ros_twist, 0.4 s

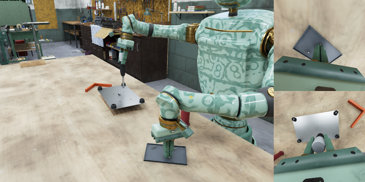R 507 -359 986, 27 0 -96, 0 -100 0, 31. L 590 189 775, 0 0 -100, 98 -18 0, 2. Base. Camera 958 655 1251, -44 -82 -37, -88 48 -2

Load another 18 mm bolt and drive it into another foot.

right_twist: {linear: {x: 0.000, y: 0.000, z: 0.000}, angular: {x: 0.00, y: 0.00, z: 0.00}}
right_gripper: {position: 0.000}
left_twist: {linear: {x: -0.004, y: -0.010, z: 0.051}, angular: {x: -0.07, y: 0.01, z: 0.17}}
left_gripper: {position: 0.004}
cmd_vel: {linear: {x: 0.000, y: 0.000}, angular: {z: 0.000}}
